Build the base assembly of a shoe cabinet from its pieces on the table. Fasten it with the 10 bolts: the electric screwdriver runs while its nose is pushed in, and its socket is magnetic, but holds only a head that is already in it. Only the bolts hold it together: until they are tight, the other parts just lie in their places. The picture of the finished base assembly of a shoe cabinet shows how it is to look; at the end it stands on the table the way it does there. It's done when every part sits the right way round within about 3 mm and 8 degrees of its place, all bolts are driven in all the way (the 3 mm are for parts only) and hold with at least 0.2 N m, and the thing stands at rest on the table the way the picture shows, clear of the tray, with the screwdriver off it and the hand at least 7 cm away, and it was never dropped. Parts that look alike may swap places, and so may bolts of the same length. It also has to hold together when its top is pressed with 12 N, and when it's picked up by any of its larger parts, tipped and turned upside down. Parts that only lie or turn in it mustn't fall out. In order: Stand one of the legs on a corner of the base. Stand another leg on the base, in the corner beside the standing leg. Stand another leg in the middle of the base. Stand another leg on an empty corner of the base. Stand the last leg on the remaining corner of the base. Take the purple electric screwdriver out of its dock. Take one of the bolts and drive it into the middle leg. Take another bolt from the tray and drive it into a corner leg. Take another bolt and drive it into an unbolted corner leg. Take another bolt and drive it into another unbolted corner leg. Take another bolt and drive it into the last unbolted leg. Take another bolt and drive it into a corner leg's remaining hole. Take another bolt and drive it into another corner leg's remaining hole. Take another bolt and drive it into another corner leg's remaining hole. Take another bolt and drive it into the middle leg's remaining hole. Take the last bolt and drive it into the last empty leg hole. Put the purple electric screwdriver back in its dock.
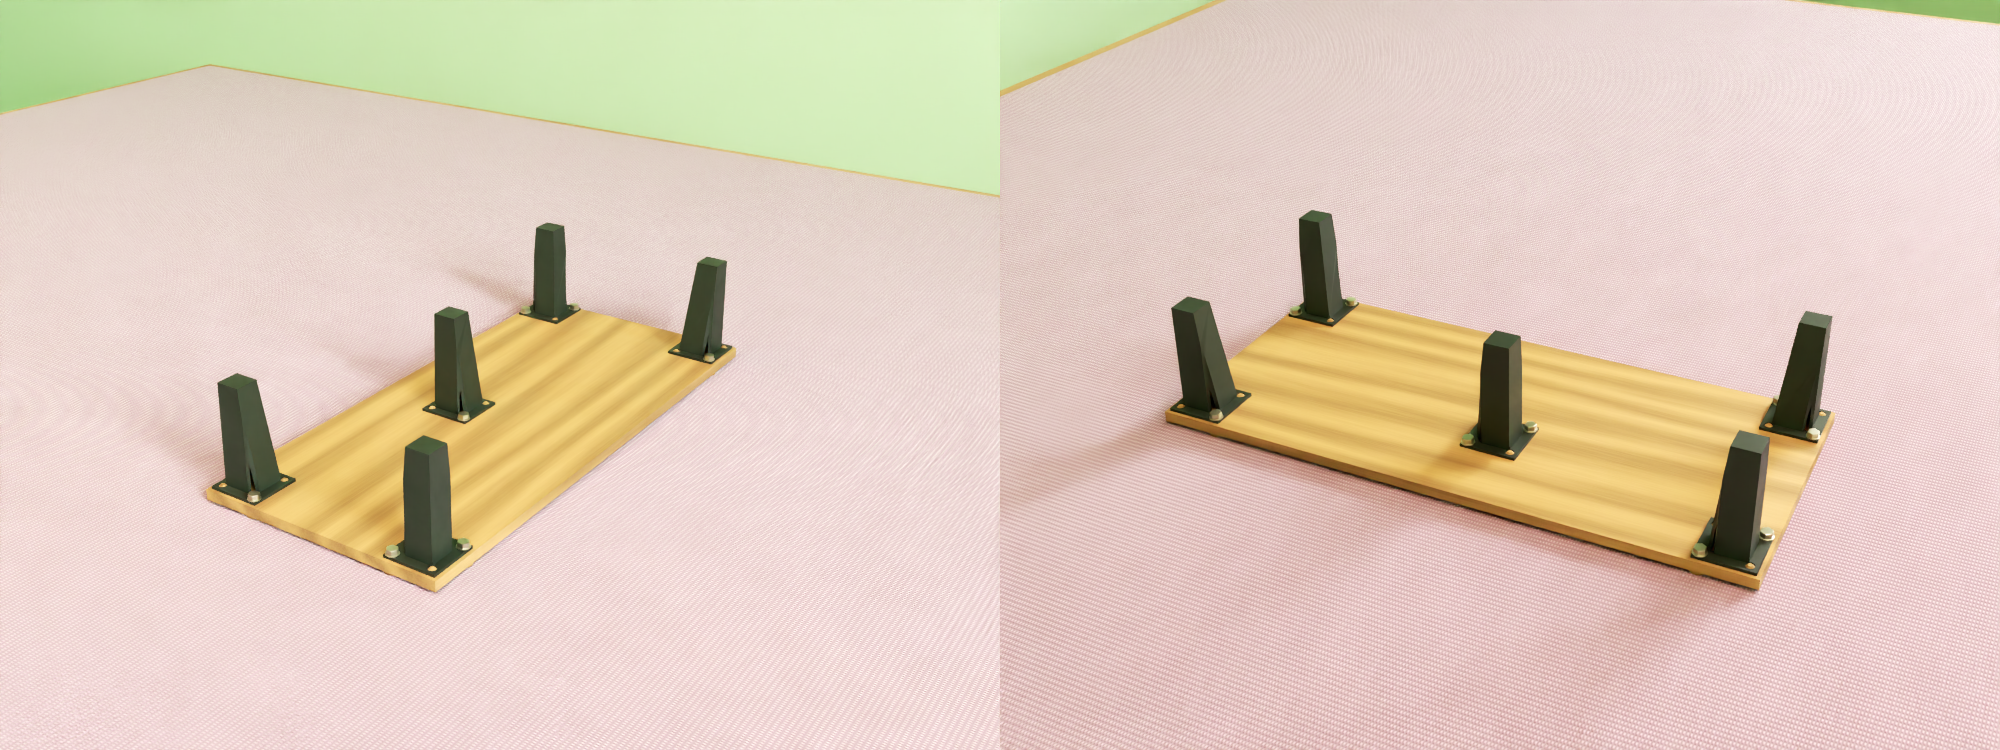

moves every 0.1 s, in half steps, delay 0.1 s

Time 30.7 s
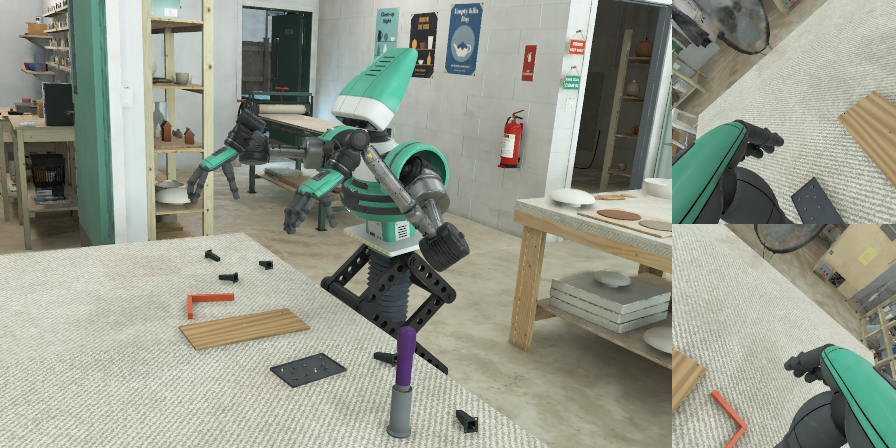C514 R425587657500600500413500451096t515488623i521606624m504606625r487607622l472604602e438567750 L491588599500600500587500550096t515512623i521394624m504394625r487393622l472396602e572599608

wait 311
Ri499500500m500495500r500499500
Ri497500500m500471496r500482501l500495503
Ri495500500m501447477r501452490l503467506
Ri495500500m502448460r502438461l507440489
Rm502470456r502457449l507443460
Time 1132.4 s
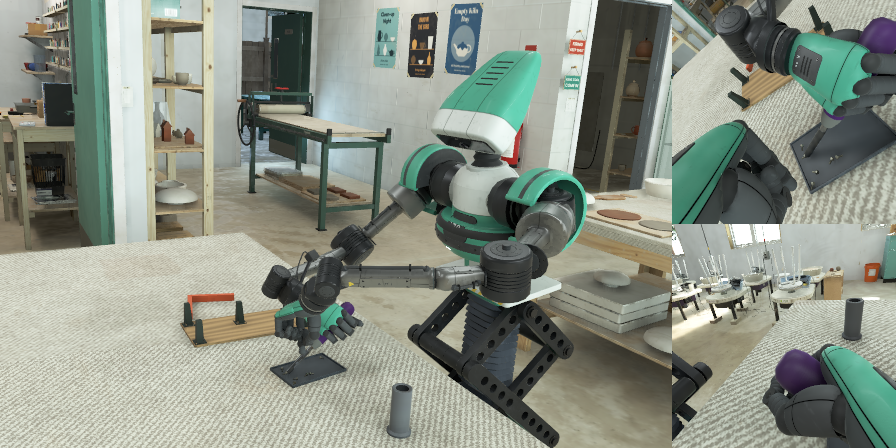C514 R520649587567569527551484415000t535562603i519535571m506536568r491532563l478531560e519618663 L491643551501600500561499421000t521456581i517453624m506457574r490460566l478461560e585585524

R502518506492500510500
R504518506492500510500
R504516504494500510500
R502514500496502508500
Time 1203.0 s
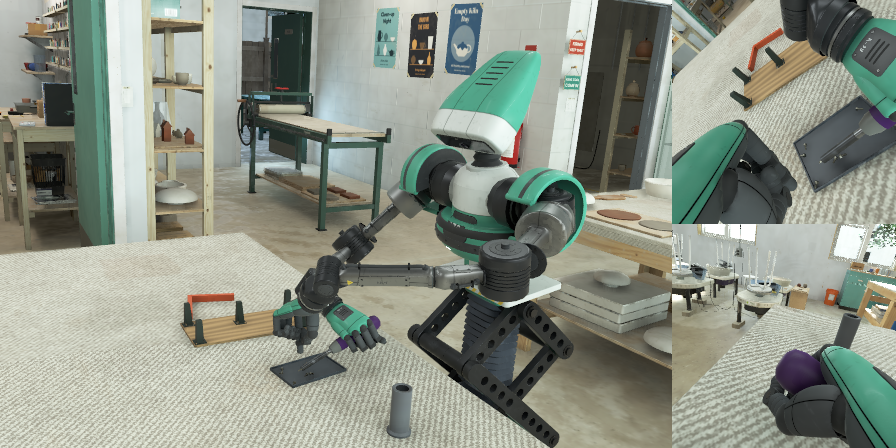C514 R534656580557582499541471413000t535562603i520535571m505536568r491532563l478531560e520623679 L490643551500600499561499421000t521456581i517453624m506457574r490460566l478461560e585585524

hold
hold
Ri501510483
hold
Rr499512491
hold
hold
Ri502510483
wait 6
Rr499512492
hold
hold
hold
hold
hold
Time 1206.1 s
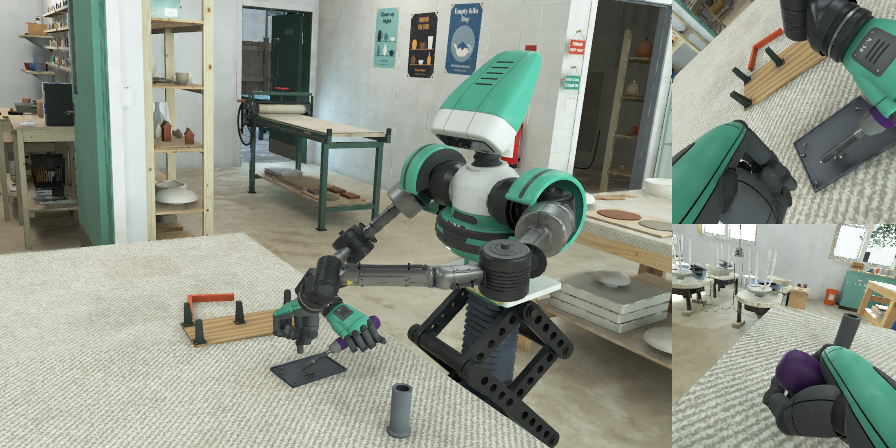C514 R534656580557582499541471413000t535562603i520535571m505536568r491532563l478531560e520623679 L490643551500600499561499421000t521456581i517453624m506457574r490460566l478461560e585585524

Rm501509488r499511491
hold
Ri502510483
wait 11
Rr498512492
hold
hold
hold
hold
hold
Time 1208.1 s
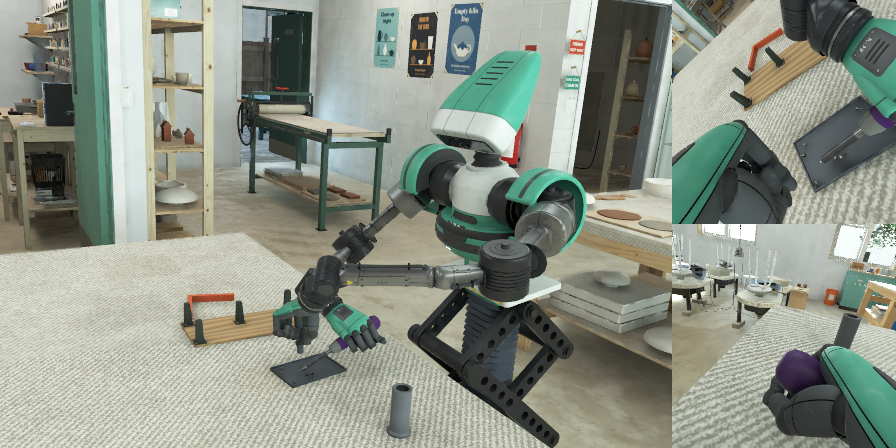C514 R534656580557582499541471413000t535562603i520535571m506536568r491533563l478531560e520623679 L490643551500600499561499421000t521456581i517453624m506457574r490460566l478461560e585585524

hold
Rm501509489r499512492
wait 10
Rr499511491
hold
hold
hold
hold
hold
hold
hold
hold
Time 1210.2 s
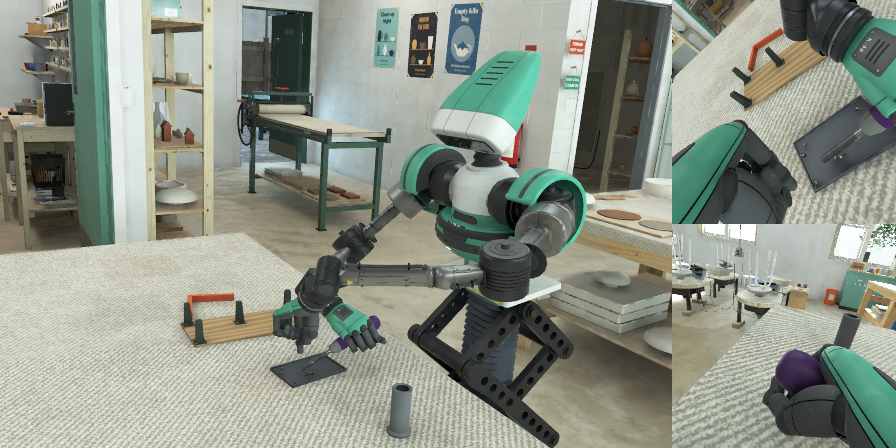C514 R534656580557582499541471413000t535562603i520535571m506536568r491532563l478531560e520623679 L490643551500600499561499421000t521456581i517453624m506457574r490460566l478461560e585585524

hold
hold
Rr499512492
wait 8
Rm500509488
hold
hold
R498488498 L500498500502496498500
R498474496e488488500 L502496500502488496500
R482456491504508494500 L502492502506474494500
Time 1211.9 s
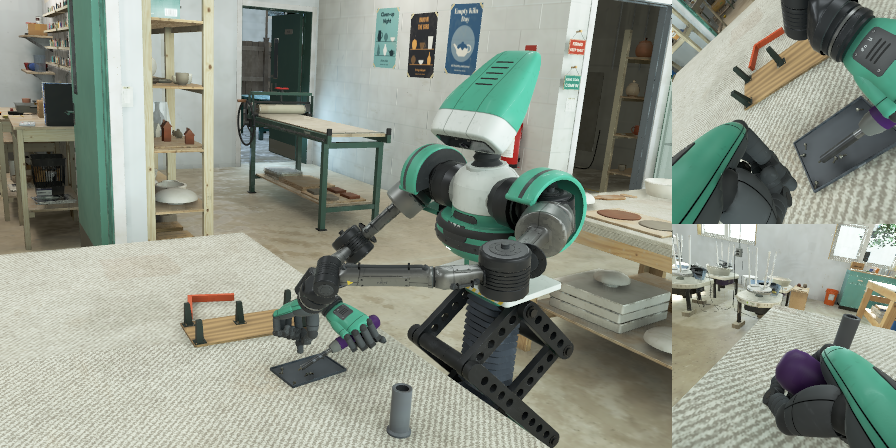C514 R533655580557582499541471413000t535562603i520535571m505536568r491532563l478531560e520623679 L490643550501600500563499422000t521456581i517453624m506457574r490460566l478461560e585585524

R459442485511520484500 L502492502508458494500
R439434478515528473500 L502492502510450492500
R431430472515532467500 L504490504512448492500e523482483
R429428468513534464500 L504488502514446494500
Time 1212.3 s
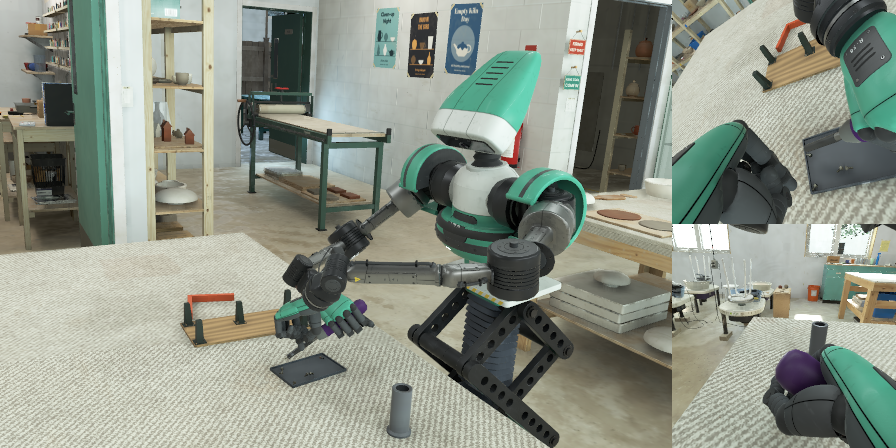C514 R523641576570571495520475405000t535562603i520535571m505536568r491532563l478531560e516618676 L490641551506600508585499448000t521456581i517453624m506457574r490460566l478461560e589582521

R429428468511536464500 L506488500516446493500
R429432472509536464500m501509489 L506490502516446495500
R427434476505536464500 L504492504514446498500
R425434478501536464500 L504494506514446498500e520482489
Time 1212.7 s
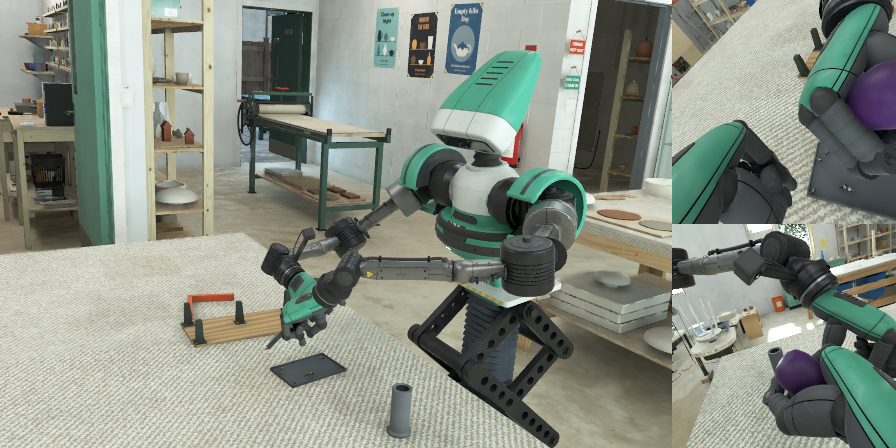C514 R508626569584550479488480403000t535562603i520535571m505536568r491532563l478531560e514615673 L491639552503598520599500485000t521456581i517453624m506457574r490460566l478461560e595579518

R427430478499536462500 L504494508516446499500
R429430476497534462500e492490496 L502498510516446501500
R431432476493534464500 L500502514516446501500
R431434476491536464500 L501506518516446503500
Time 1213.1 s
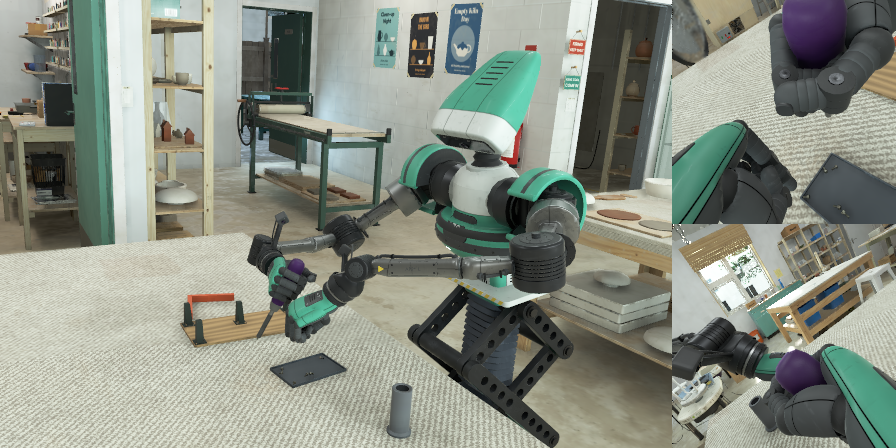C514 R493611563587525457460485410000t535562603i520535571m505536568r491532563l478531560e512613671 L491639554493595530597500523000t521456581i517453624m506457574r490460566l478461560e598578516

R433430476487536464500r498511491 L501508524514446506500e500512502
R435432476485536466500 L499512528514446506500
R439434474483534469500 L495516530514446508500
R451450478485528474500 L493520530512446510500
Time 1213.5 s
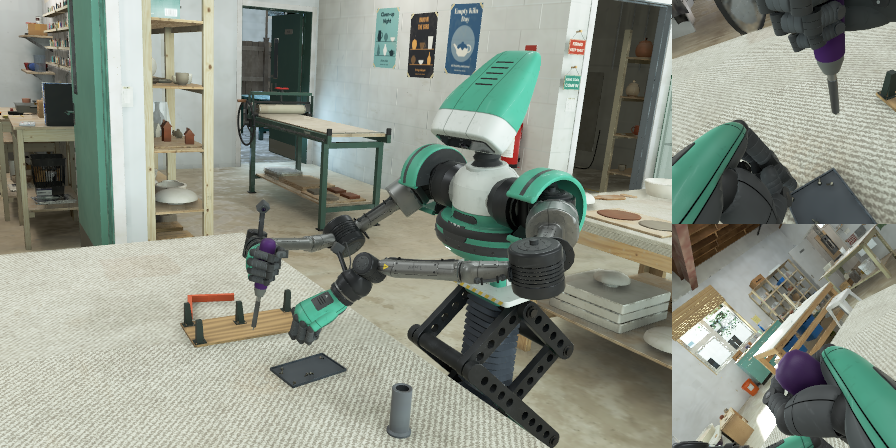C514 R480598558578501438438489422000t535562603i520535571m505536568r490532563l478531560e513613670 L490640559479592534584500554000t521456581i517453624m506457574r490460566l478461560e597581517

R467466483489520484500 L493522532510446512500
R484482493494512492500 L491524536510446512500e461542529
R496490498 L489526538508444514500
R500496500r499512492 L489530540506444514500
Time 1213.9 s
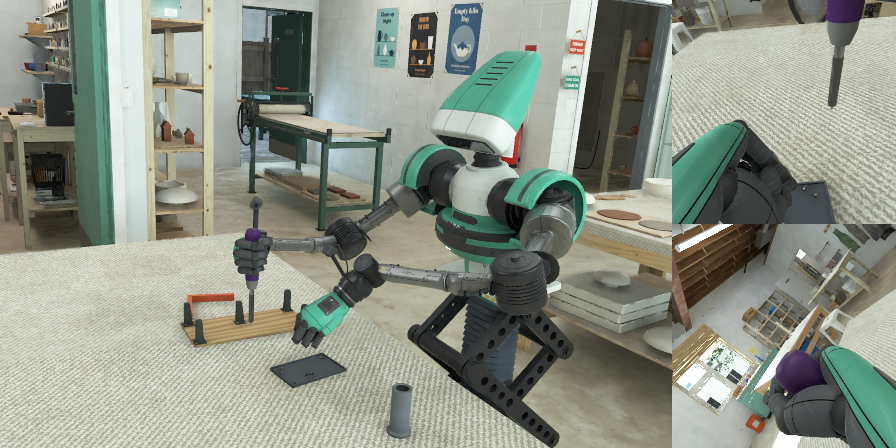C514 R473592555570488429428491431000t535562603i520535571m505536568r490532563l478531560e514614667 L488645565459586529558500582000t521456581i517453624m506457574r490460566l478461560e592589521

L489528540506446514500e446546558
R502498500502500500500 L489526540504448514500
L489524540502448514500
L491524536502456512500
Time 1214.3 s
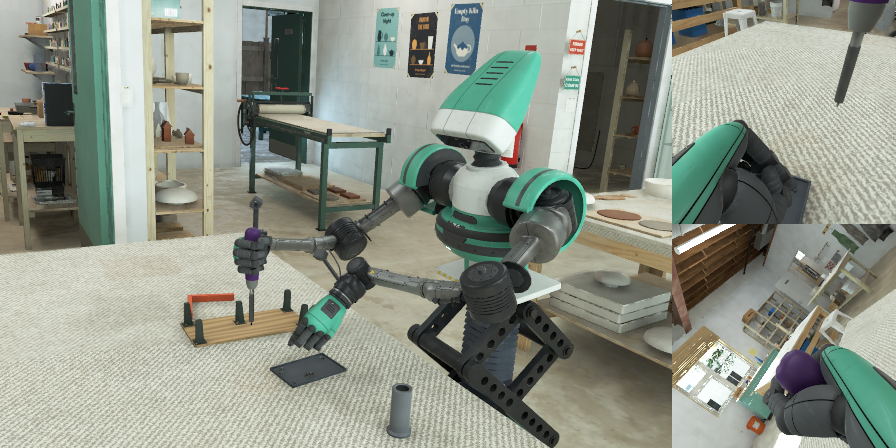C514 R473591555569487429428492431000t535562603i520535571m505536568r491532563l478531560e514614667 L485650573442580513523500597000t521456581i517453624m506457574r490460566l478461560e581599532

L493518526500468510500
L496510512500480506500
Le488500512
L500498502
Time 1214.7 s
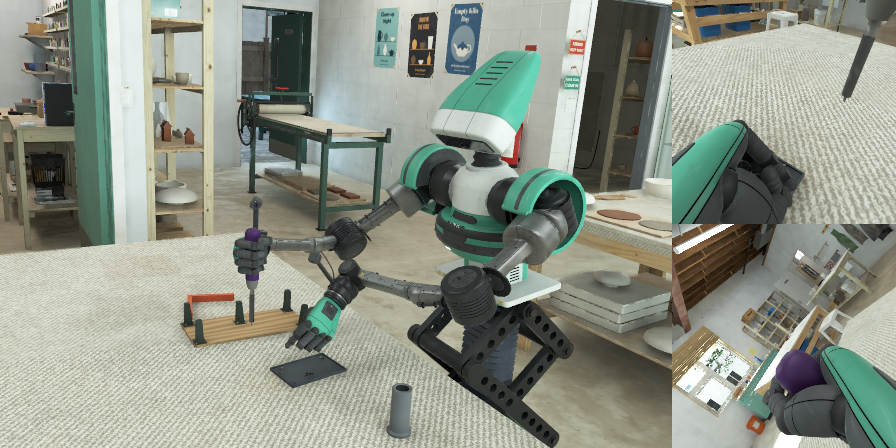C514 R473591555569487429428492431000t535562603i520535571m505536568r491532563l478531560e514614667 L483653577435576501502500600000t521456581i517453624m506457574r490460566l478461560e575606543

hold
hold
hold
hold
hold
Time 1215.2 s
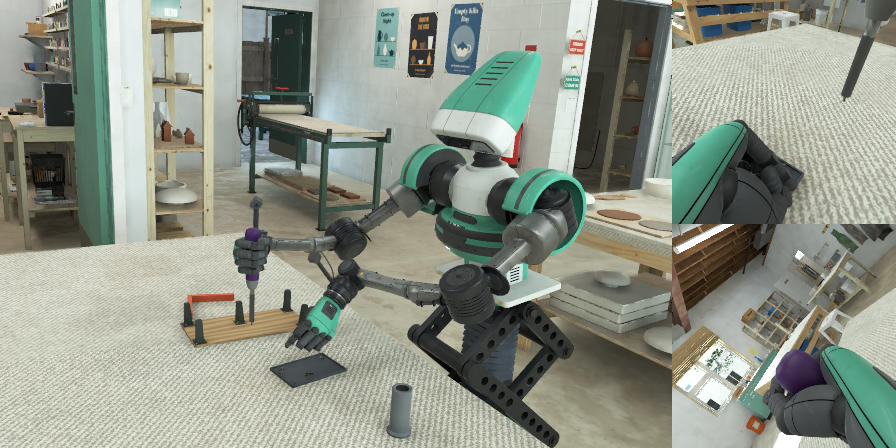C514 R473591555569488429428492431000t535562603i520535571m505536568r491532563l478531560e514614667 L483653577435576501502500600000t521456581i517453624m506457574r490460566l478461560e574605544

Rr499512492 B501497500
B503488500
B507474500
B511460500
B514450500
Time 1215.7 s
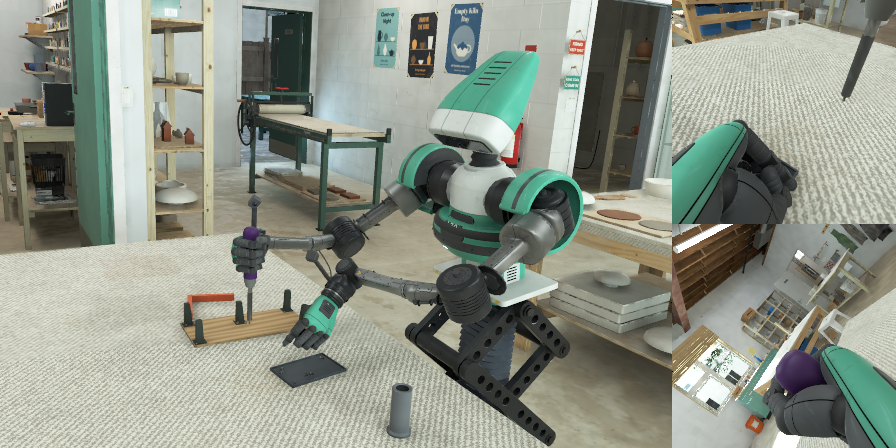C514 R471591558570488429428492431000t535562603i520535571m505536568r491533563l478531560e511614671 L481653580435576502502500600000t521456581i517453624m506457574r490460566l478461560e570605547

B515444500
B516442500
Rr499511491 B515444500
B513452500
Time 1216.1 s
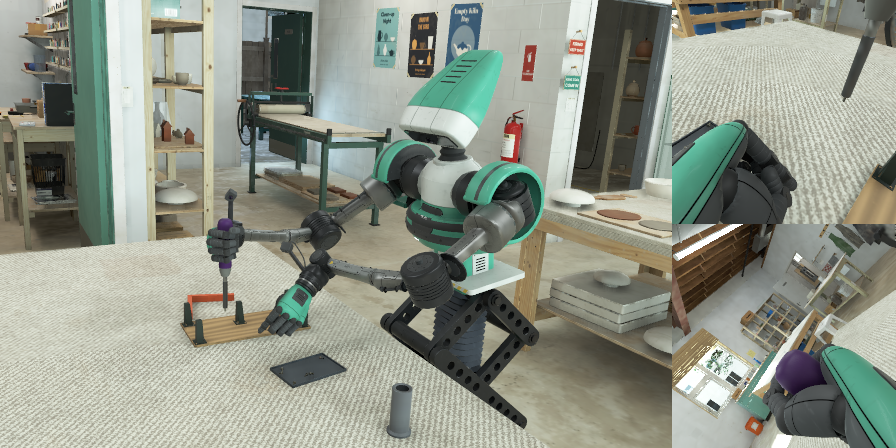C514 R451591578569487429428492431000t535562603i520535571m505536568r491533563l478531560e490614692 L461653600435576501502500600000t521456581i517453624m506457574r490460566l478461560e550605568

B510463499
B507476499
L506498494
hold
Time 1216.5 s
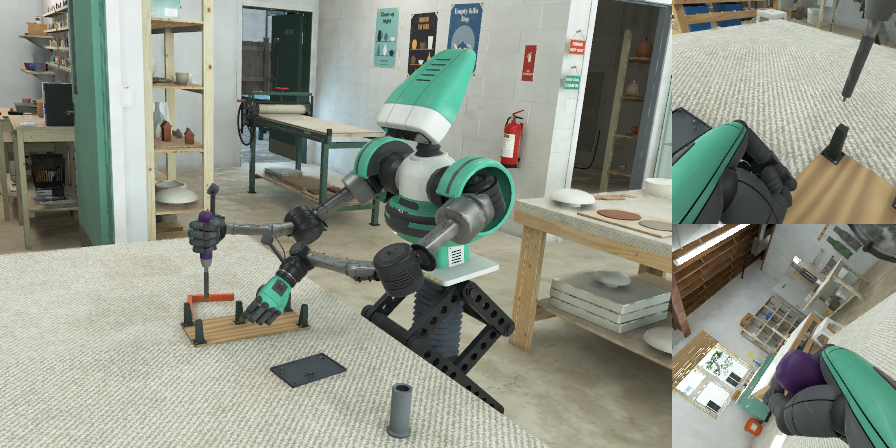C514 R441592589569487429428492431000t535562603i520535571m505536568r491532563l478531560e483614700 L451654610436577501502500600000t521456581i517453624m506457574r490460566l478461560e542605576

hold
hold
Rr499512492
hold
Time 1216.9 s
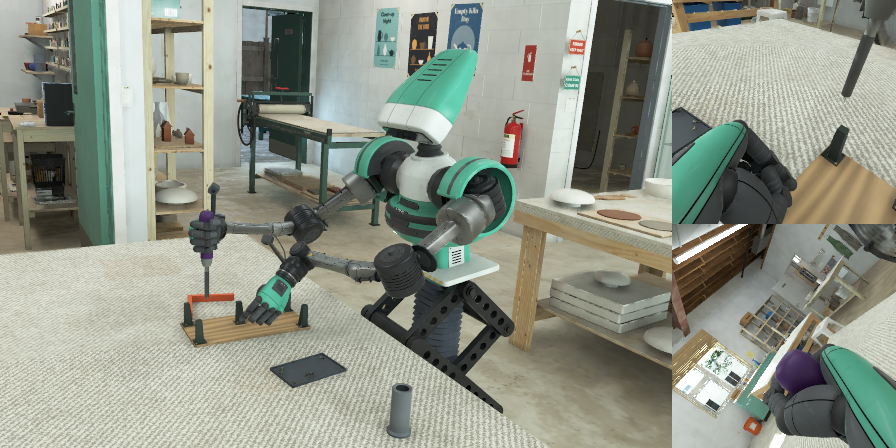C514 R442591588569488429428492431000t535562603i520535571m505536568r491532563l478531560e483614700 L452653610435576502502500600000t521456581i517453624m506457574r490460566l478461560e542605576

hold
hold
hold
hold
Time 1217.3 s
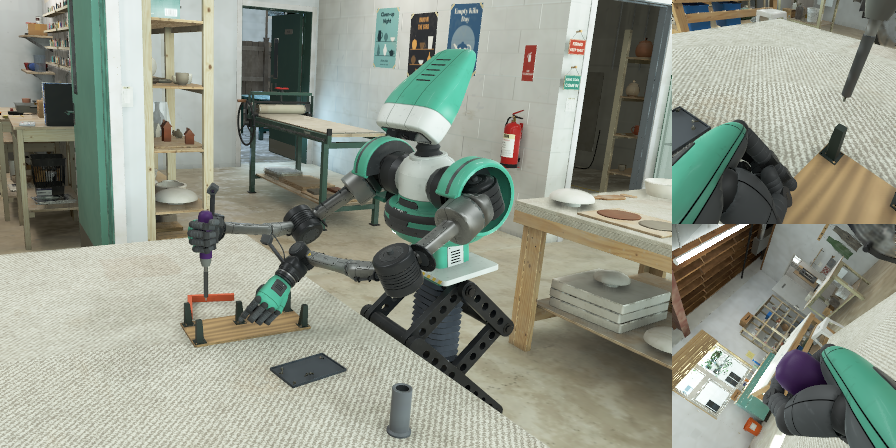C514 R441591588569488429428492431000t535562603i520535571m505536568r491532563l478531560e482614700 L451653610435576502502500600000t521456581i517453624m506457574r490460566l478461560e542605576

hold
Rm501509488
hold
hold
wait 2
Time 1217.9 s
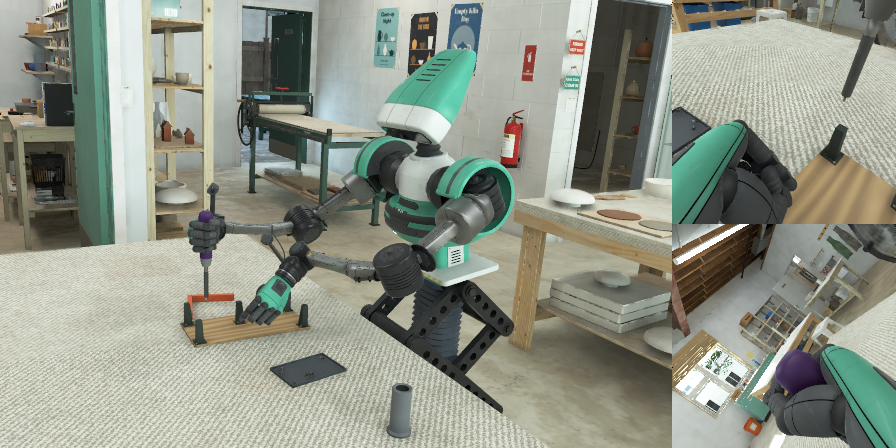C514 R441591588569488429428492431000t535562603i520535571m505536568r491532563l478531560e483614700 L451653610435576501502500600000t521456581i517453624m506457574r490460566l478461560e542605576

hold
hold
hold
hold
hold
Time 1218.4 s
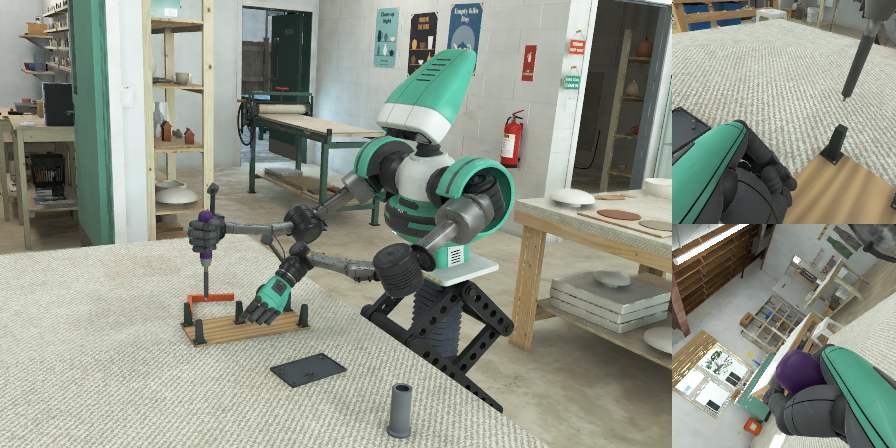C514 R441591588569488429428492431000t535562603i520535571m505536568r491532563l478531560e483614700 L451653610435576501502500600000t521456581i517453624m506457574r490460566l478461560e542605576

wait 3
R502506500
R504514500
R504530498m501509489
R504540494
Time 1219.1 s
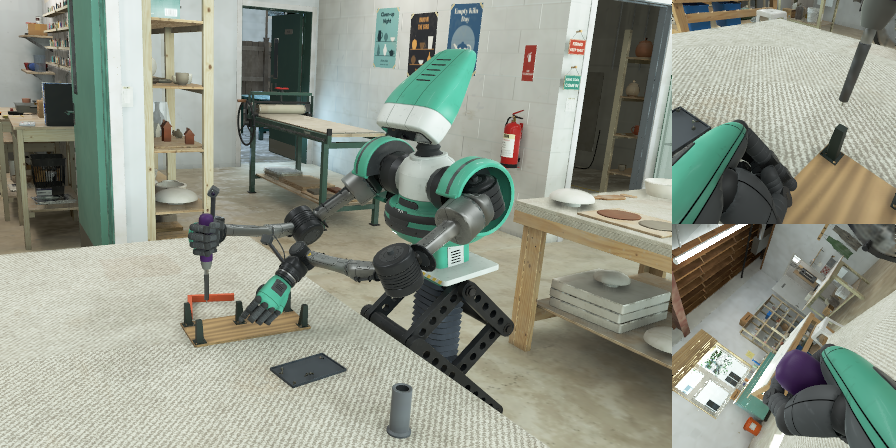C514 R442595588569488429428492431000t535562603i520535571m506536568r491532563l478531560e484616699 L451653610435576501502500600000t521456581i517453624m506457574r490460566l478461560e542605576

R504540494
R504528496
R502514500
hold
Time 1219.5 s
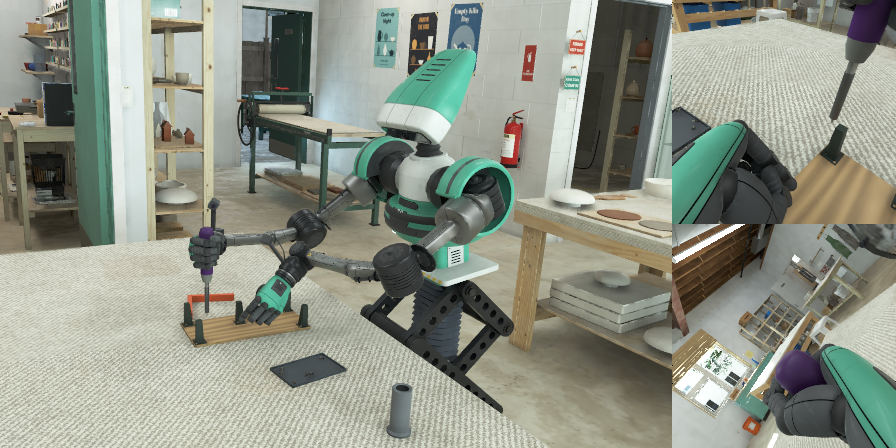C514 R442601587569488429428492431000t535562603i520535571m506536568r491532563l478531560e486617698 L451653610435576501502500600000t521456581i517453624m506457574r490460566l478461560e542605576

hold
hold
hold
hold
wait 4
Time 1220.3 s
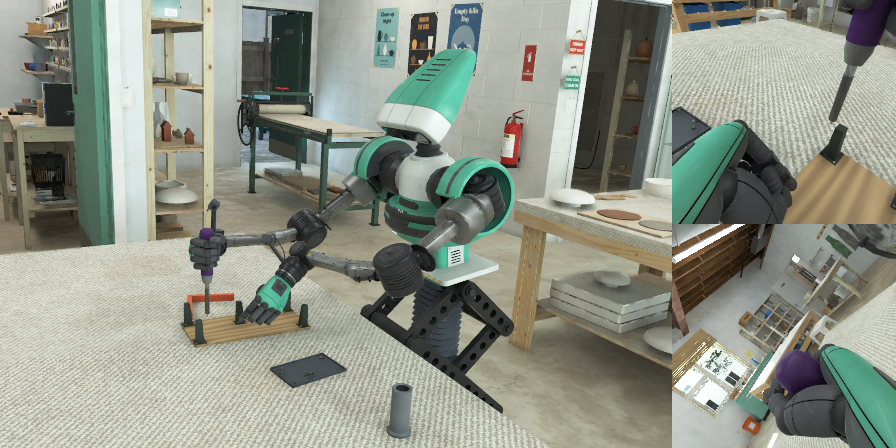C514 R442601587569488429428492431000t535562603i520535571m506536568r491532563l478531560e486617698 L451653610435576501502500600000t521456581i517453624m506457574r490460566l478461560e542605576

hold
hold
hold
Rr498511491
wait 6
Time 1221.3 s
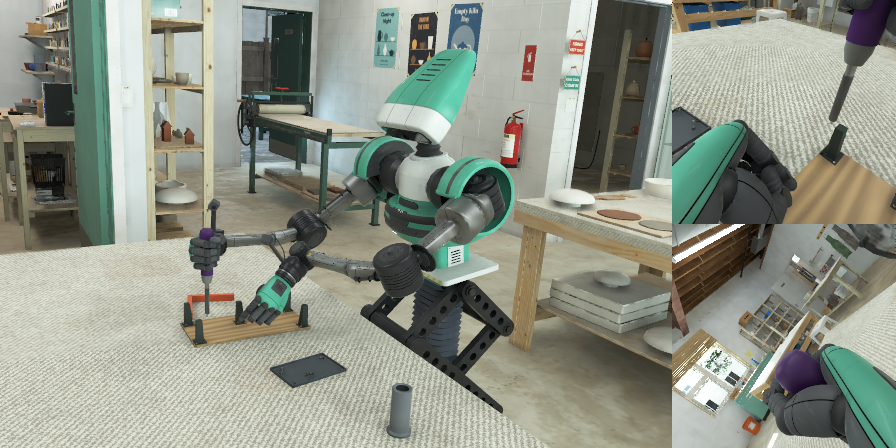C514 R442601587569488429428492431000t535562603i520535571m506536568r490532563l478531560e486617698 L451653610435576501502500600000t521456581i517453624m506457574r490460566l478461560e542605576

Rr499512492
hold
hold
hold
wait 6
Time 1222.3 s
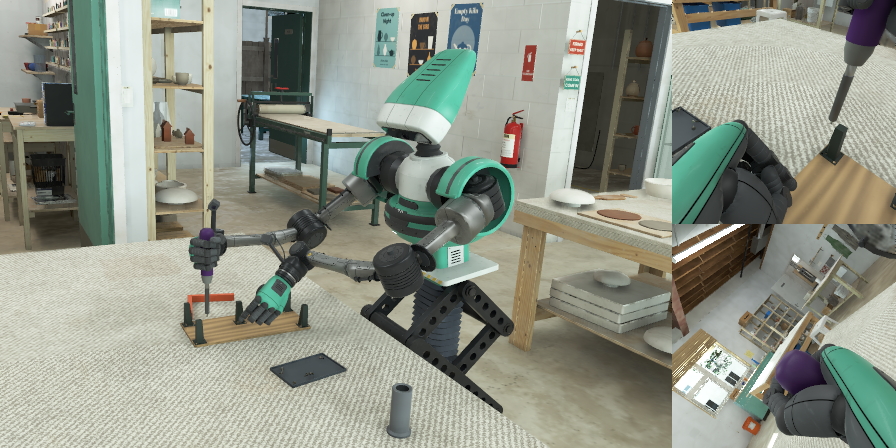C514 R442601587569488429428492431000t535562603i520535571m506536568r491532563l478531560e486617698 L451653610435576501502500600000t521456581i517453624m506457574r490460566l478461560e542605576

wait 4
Rr499512492
hold
hold
hold
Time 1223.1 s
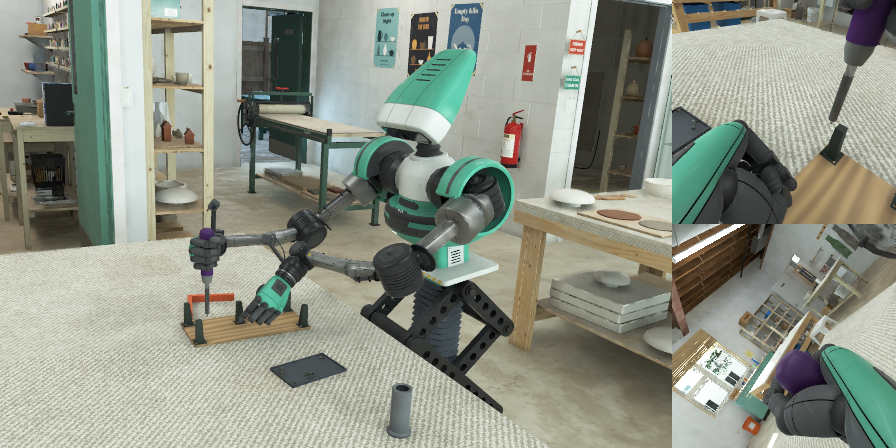C514 R442601587569488429428492431000t535562603i520535571m506536568r491533563l478531560e486617698 L451653610435576501502500600000t521456581i517453624m506457574r490460566l478461560e542605576

hold
hold
hold
hold
hold
Rr499511491
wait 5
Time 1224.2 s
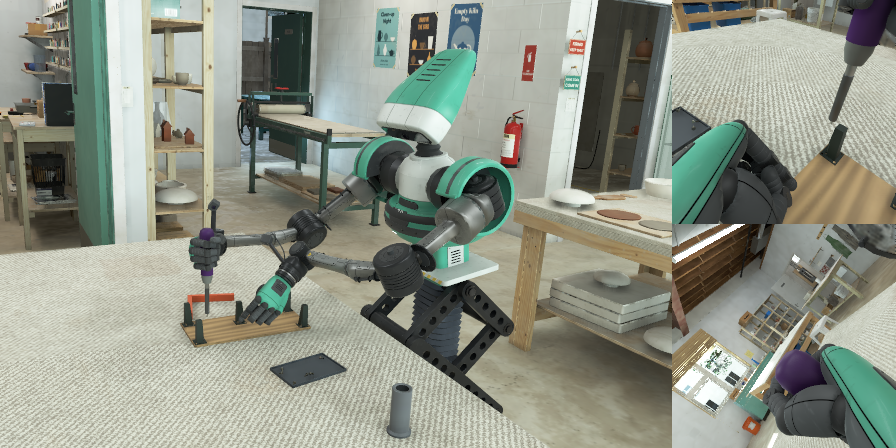C514 R442601587569488429428492431000t535562603i520535571m505536568r491532563l478531560e486617698 L451653610435576501502500600000t521456581i517453624m506457574r490460566l478461560e542605576

hold
Rm500509489
hold
Rr499512492
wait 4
Rm501509489
hold
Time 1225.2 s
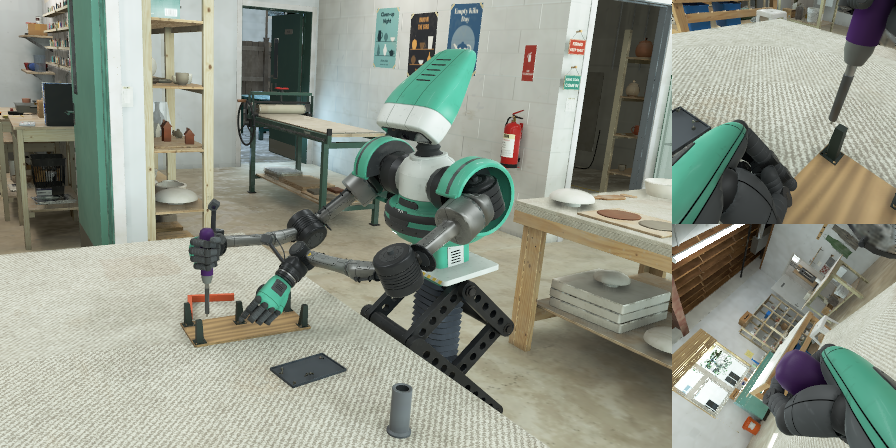C514 R442601587569488429428492431000t535562603i520535571m505536568r491532563l478531560e486617698 L451653610435576501502500600000t521456581i517453624m506457574r490460566l478461560e542605576

hold
hold
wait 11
R502508500
R504520500
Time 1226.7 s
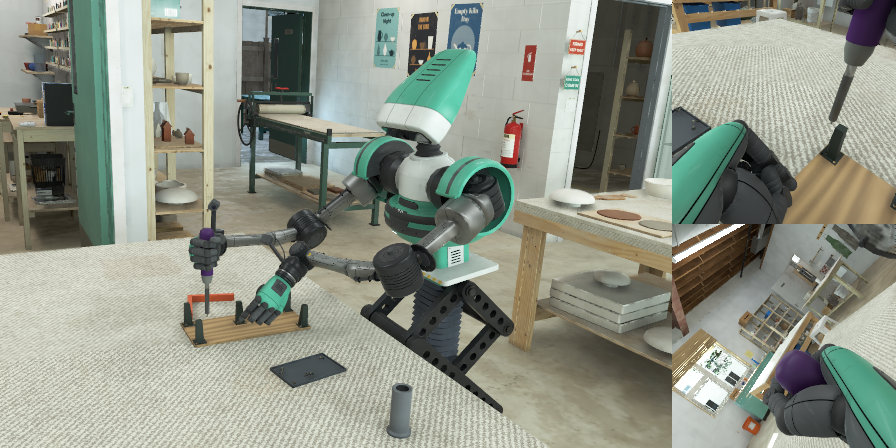C514 R442602587569488429428492431000t535562603i520535571m505536568r491532563l478531560e486617697 L451653610435576501502500600000t521456581i517453624m506457574r490460566l478461560e542605576

R502534500
R500542500
R498548500
R498546500
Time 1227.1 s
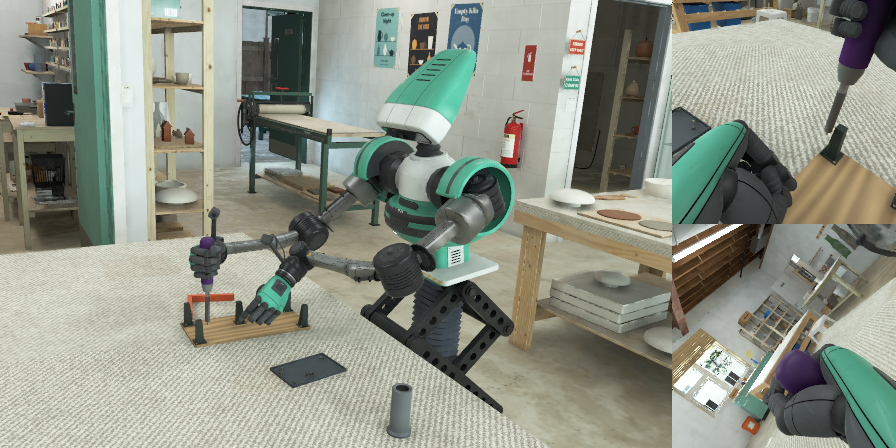C514 R442609587569488429428492431000t535562603i520535571m505536568r491532563l478531560e488619695 L451653610435576501502500600000t521456581i517453624m506457574r490460566l478461560e542605576

R498536500
R498524502
hold
hold
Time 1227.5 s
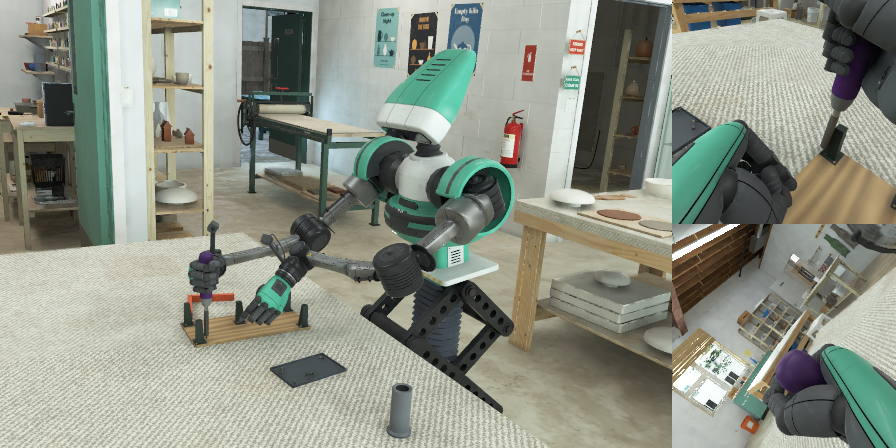C514 R442617587569487429428492431000t535562603i520535571m505536568r491532563l478531560e489619693 L451653610435576501502500600000t521456581i517453624m506457574r490460566l478461560e542605576

R502498500
hold
hold
hold
Rr498511491
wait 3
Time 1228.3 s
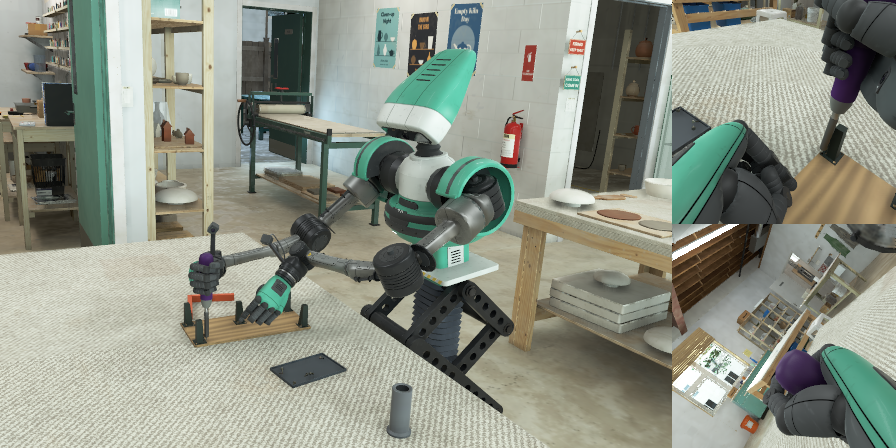C514 R442617587569488429428492431000t535562603i520535571m505536568r490532563l478531560e489619693 L451653610435576501502500600000t521456581i517453624m506457574r490460566l478461560e542605576

hold
hold
Rr499512492
hold
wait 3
